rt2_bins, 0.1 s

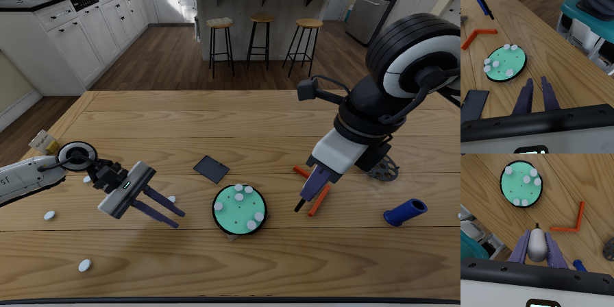R 329 -175 211, 0 1 -100, 66 -75 -1, 33. L 315 143 73, -25 -68 -69, -92 39 -5, 20. Base. Head 0 50. Camera 147 0 542, 64 0 -77, 0 -100 0

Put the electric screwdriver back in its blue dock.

0 129 112 130 128 127 113 255 121 144 128 132 125 119 207 128 128 128 128 128
